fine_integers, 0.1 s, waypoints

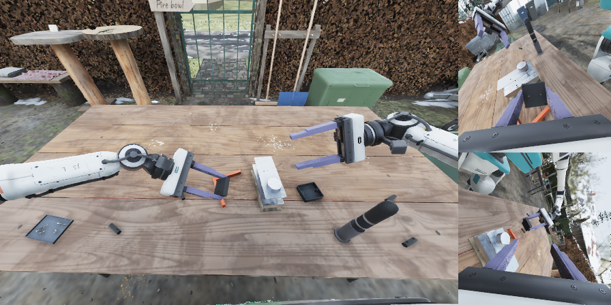R 463 -225 249, 0 95 -31, 44 28 85, 86. L 420 12 142, -2 -82 -57, -93 22 -29, 58. Base. Head -3 46. Camera 150 -4 581, 69 -4 -72, -5 -100 0
46251,-22453,24900,-5343,-22889,-16524,8630,41956,1164,14185,13323,-19819,10225,5762,0,0,0,-509,8043

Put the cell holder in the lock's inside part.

47915,-24968,21811,-5543,-20998,-17883,8630,44332,-4164,16326,14138,-14755,10544,5445,0,-3,0,-484,8053
